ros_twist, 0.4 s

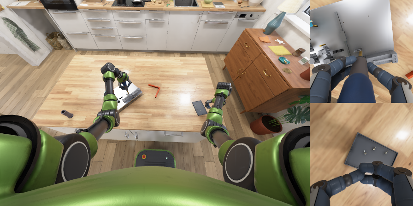R 531 -445 74, 4 28 -96, 71 67 22, 0, tips 0 -4 128, 12 4 130, -12 3 130. L 668 278 157, 0 1 -100, 46 -89 0, 19, tips 0 17 144, 12 -18 146, -12 -20 146. Base. Camera 100 2 877, 50 2 -87, 4 -100 0

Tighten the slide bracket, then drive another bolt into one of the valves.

right_twist: {linear: {x: 0.000, y: 0.000, z: 0.000}, angular: {x: 0.00, y: 0.00, z: 0.00}}
right_gripper: {position: 0.000}
right_thumb: {thumb_x: 0.000, thumb_y: 0.000, thumb_z: 0.000}
right_index: {index_x: 0.000, index_y: 0.000, index_z: 0.000}
right_middle: {middle_x: 0.000, middle_y: 0.000, middle_z: 0.000}
left_twist: {linear: {x: 0.000, y: -0.001, z: -0.006}, angular: {x: 0.00, y: 0.00, z: 0.00}}
left_gripper: {position: 0.004}
left_thumb: {thumb_x: 0.000, thumb_y: 0.000, thumb_z: 0.000}
left_index: {index_x: 0.000, index_y: 0.000, index_z: 0.000}
left_middle: {middle_x: 0.000, middle_y: 0.000, middle_z: 0.000}
cmd_vel: {linear: {x: 0.000, y: 0.000}, angular: {z: 0.000}}
